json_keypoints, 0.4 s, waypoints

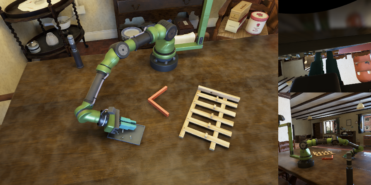R 426 -237 784, 7 86 -50, -100 8 0, 11. Camera 884 -242 1508, -66 6 -74, 14 99 -4
{"arm": {"points": [417.7, -340.4, 843.6, 441.3, -238.0, 783.6, 410.7, -235.6, 783.5]}}

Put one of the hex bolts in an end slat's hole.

{"arm": {"points": [419.7, -341.3, 843.3, 443.4, -238.9, 783.3, 412.9, -236.5, 783.2]}}
